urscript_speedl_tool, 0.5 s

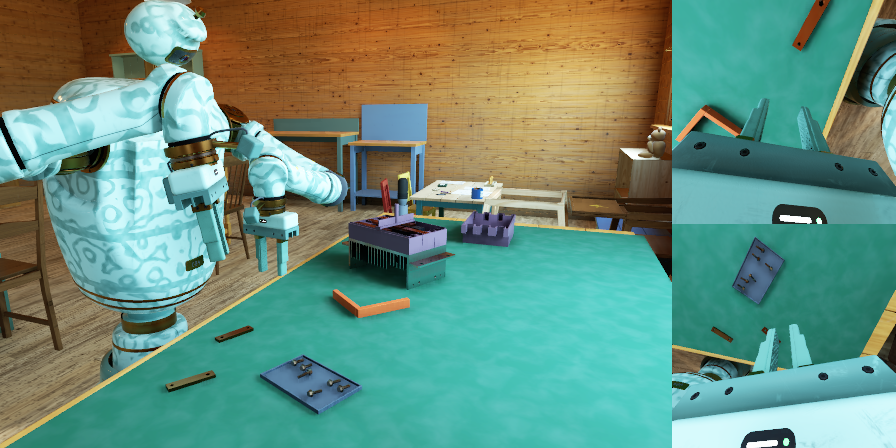R -168 193 663, 18 98 1, 2 1 -100, 17. L -140 331 993, -1 100 1, -86 -1 51, 40. Base. Camera 445, 0 23 97, 100 1 0

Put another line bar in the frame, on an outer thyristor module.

speedl(in_tool([0.000, 0.000, 0.000, 0.00, 0.00, 0.00]), a=5) # right
rq_move(217) # right
speedl(in_tool([0.182, 0.031, 0.066, 0.01, 0.00, 0.50]), a=5) # left
rq_move(162) # left
set_base([0.000, 0.000, 0.000])
